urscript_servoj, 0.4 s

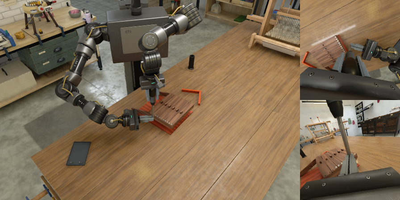R joints 53 33 -75 86 -20 34 -130, 541 -10 129, 0 100 -8, 100 0 0, 2. L joints 121 -5 -115 79 -68 35 -7, 542 0 277, 0 0 -100, 0 -100 0, 35. Torso joints 695. Base. Camera 1377 -139 1008, -74 11 -66, 17 98 -3
servoj([0.9325, 0.5722, -1.3106, 1.5003, -0.3497, 0.5850, -2.2726]) # right
rq_move(251) # right
servoj([2.1086, -0.0851, -2.0156, 1.3765, -1.1941, 0.6181, -0.1135]) # left
rq_move(175) # left
set_torso([0.695])
set_base([0.000, 0.000, 0.0000])

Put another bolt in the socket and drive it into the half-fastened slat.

servoj([0.9325, 0.5719, -1.3109, 1.4988, -0.3496, 0.5861, -2.2729]) # right
rq_move(217) # right
servoj([2.1086, -0.0841, -2.0146, 1.3774, -1.1937, 0.6186, -0.1133]) # left
rq_move(198) # left
set_base([0.000, 0.000, 0.0006])
